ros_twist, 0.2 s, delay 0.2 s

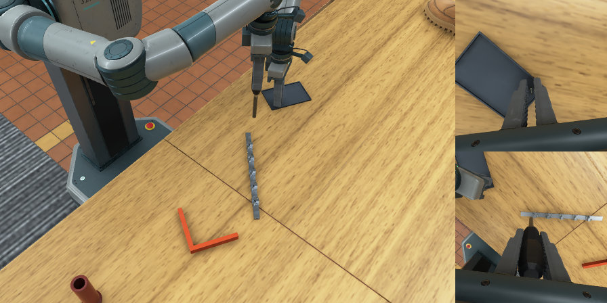R 588 109 266, 0 0 -100, 62 -78 0, 28. L 554 293 25, 11 -5 -99, 34 -94 9, 11. Base. Camera 1058 -569 1020, -39 47 -79, 76 65 0

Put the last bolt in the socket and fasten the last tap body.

right_twist: {linear: {x: 0.000, y: 0.000, z: 0.000}, angular: {x: 0.00, y: 0.00, z: 0.00}}
right_gripper: {position: 0.019}
left_twist: {linear: {x: 0.001, y: 0.000, z: -0.004}, angular: {x: 0.00, y: 0.00, z: 0.00}}
left_gripper: {position: 0.011}
cmd_vel: {linear: {x: 0.000, y: 0.000}, angular: {z: 0.00}}
